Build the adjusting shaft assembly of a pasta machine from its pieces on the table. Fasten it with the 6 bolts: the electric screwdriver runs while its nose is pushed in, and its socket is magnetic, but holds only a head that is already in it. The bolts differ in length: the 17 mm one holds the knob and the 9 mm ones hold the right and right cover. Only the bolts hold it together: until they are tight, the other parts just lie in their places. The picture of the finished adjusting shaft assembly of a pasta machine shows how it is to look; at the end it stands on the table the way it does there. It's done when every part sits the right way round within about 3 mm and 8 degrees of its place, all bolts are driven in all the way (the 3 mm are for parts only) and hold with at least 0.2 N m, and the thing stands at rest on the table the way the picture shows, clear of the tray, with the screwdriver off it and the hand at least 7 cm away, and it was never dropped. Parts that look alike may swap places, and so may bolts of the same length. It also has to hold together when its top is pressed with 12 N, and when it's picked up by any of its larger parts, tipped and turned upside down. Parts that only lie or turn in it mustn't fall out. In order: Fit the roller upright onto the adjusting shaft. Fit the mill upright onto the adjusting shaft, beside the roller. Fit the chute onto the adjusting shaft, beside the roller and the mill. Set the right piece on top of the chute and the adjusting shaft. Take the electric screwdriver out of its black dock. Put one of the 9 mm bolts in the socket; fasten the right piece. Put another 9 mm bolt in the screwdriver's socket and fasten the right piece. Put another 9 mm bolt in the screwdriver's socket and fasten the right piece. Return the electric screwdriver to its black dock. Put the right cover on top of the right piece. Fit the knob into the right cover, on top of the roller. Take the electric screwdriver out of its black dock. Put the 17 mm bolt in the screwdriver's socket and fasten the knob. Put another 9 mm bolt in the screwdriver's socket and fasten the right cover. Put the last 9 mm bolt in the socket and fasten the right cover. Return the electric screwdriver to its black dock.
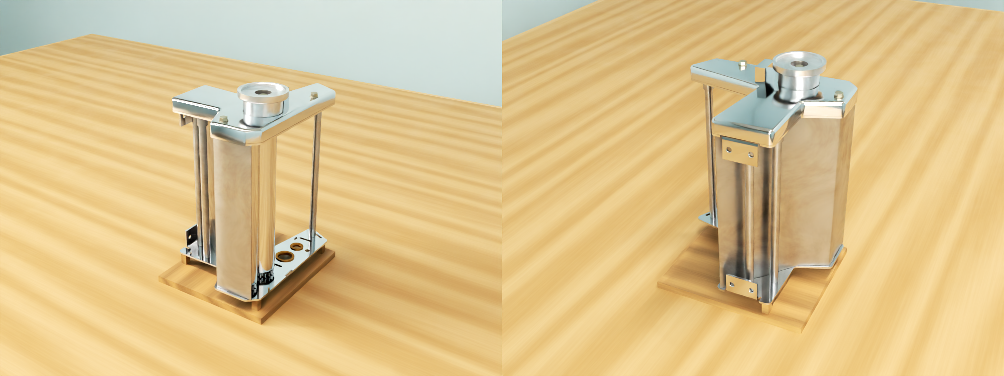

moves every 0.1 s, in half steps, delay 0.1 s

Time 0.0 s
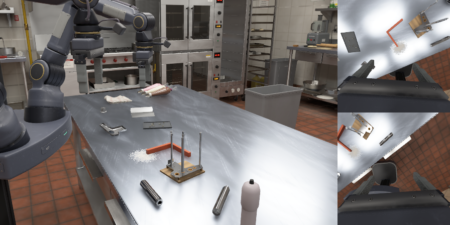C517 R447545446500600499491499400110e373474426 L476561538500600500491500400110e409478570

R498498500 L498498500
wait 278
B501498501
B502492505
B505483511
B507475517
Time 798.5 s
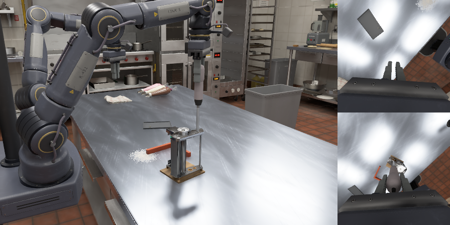C517 R524548489500600500467500406035e456502451 L435567602500600500445500417010e363499573

hold
hold
hold
hold
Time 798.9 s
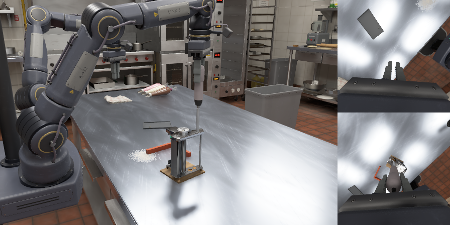C517 R524549489500600500467500406035e456503451 L435567602500600500445500417010e363499573

R498508498
hold
hold
hold
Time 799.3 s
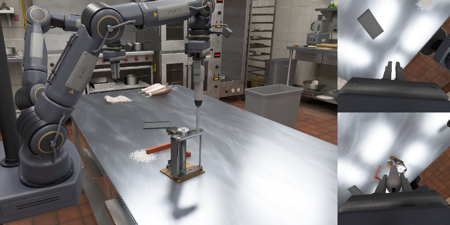C517 R524549489500600500467500406035e456502450 L435567602500600500445500417010e363499573

hold
hold
R500508498
hold
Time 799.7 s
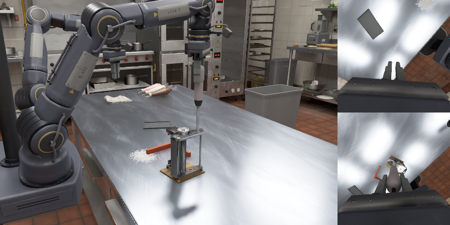C517 R524549489500600500467500406035e456502450 L435567602500600500445500417010e363499573

hold
hold
hold
hold
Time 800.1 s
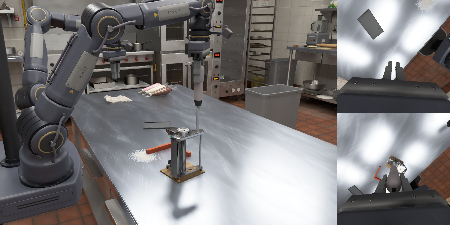C517 R524549489500600500467500406035e456502451 L435567602500600500445500417010e363499573

hold
hold
R500508498
hold
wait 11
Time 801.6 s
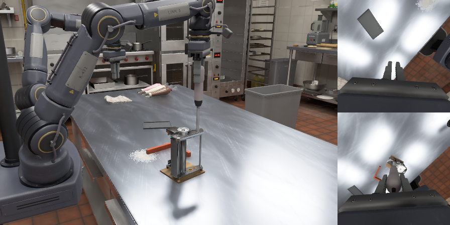C517 R524549489500600500467500406035e456503451 L435567602500600500445500417010e363499573

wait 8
L500500498500498500505
L512514501500490500500e509510517
L526532506500478500500
L537542508500468500500
L536542506500464500497
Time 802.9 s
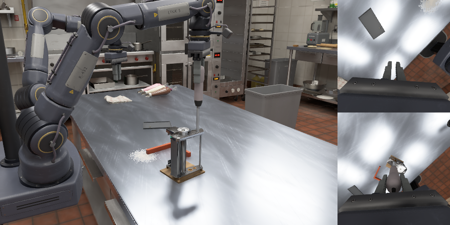C517 R524549489500600500467500406035e456503451 L438570603500600500451500413015e365501576

L534538506502462500500
L532536506502462500500
L530534504500462498500
L528534504500464498500
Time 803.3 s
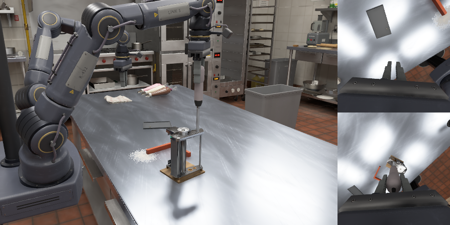C517 R524549489500600500467500406035e456503451 L445579605500600501476501403012e372505581

L528532506500464500500
L528530504500462500500
L526530504500462500500
L526530504502462500500
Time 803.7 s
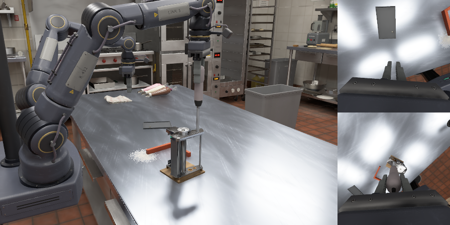C517 R524549489500600500467500406035e456503451 L451586606500600500502500400012e379508584

L526530504502464500500
L526530504500464498500
L526530504500462498500e527522516
L524528504500462500500
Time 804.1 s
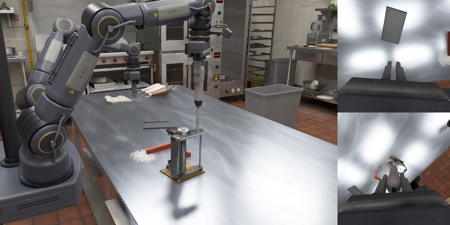C517 R524549489500600500467500406035e456502451 L458593607500600500532500405012e386512587

L524530504500464500500
L526530506500464500500
L528530506500464500500
L528532506502462500500
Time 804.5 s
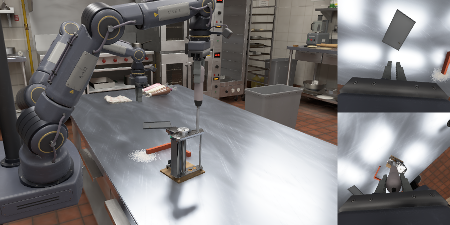C517 R524549489500600500467500406035e456502451 L462599609500600500553500415012e391515588

L528536506502462500500
L530536506500462498500
L532540506500462498500
L534542506500464500500
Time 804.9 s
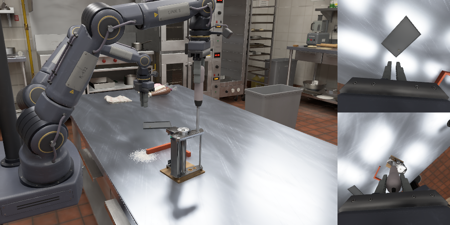C517 R524549489500600500467500406035e456502450 L469606610500600500573501432012e398520589

L530546506500468500500
L524548504500476500500
R498508498 L514534501502486498500
L504514500
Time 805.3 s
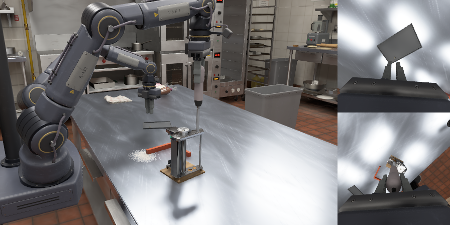C517 R524549489500600500467500406035e456502450 L475616612499600500587501450012e406527590

hold
L498498498500500500500
hold
hold
